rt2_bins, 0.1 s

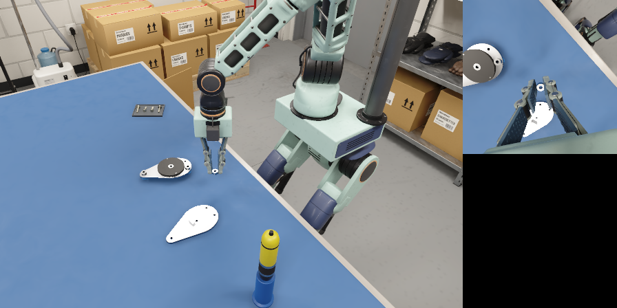R 397 5 81, 0 0 -100, -85 53 1, 16. Camera 769 655 752, -42 -64 -64, -84 54 1

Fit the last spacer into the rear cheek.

0 131 112 127 127 127 105 233
